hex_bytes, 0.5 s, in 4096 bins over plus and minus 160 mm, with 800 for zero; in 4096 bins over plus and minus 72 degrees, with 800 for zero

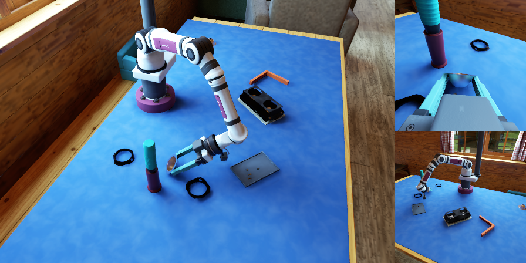R -74 784 626, -84 54 -7, -9 0 100, 54. Camera 814, 0 71 71, 100 0 0

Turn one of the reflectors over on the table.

7B17F38348008008005B1
